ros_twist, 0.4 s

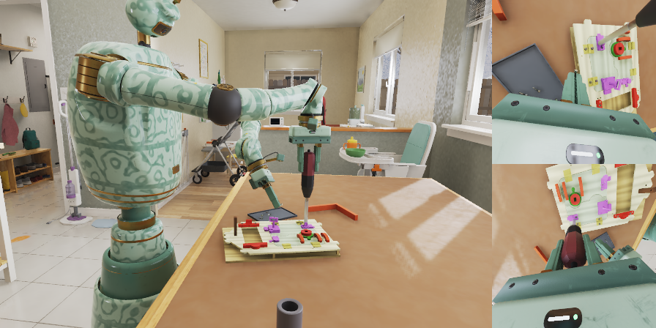R 579 -51 209, 0 -1 -100, -96 -26 0, 34. L 484 22 66, 50 -28 -82, -12 -96 26, 2. Base. Camera 536 -992 410, -15 97 -20, 99 15 0

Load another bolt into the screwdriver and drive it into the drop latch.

right_twist: {linear: {x: 0.000, y: 0.000, z: 0.000}, angular: {x: 0.00, y: 0.00, z: 0.00}}
right_gripper: {position: 0.024}
left_twist: {linear: {x: 0.020, y: -0.051, z: -0.003}, angular: {x: 0.23, y: -0.91, z: -0.70}}
left_gripper: {position: 0.000}
cmd_vel: {linear: {x: 0.000, y: 0.000}, angular: {z: 0.000}}
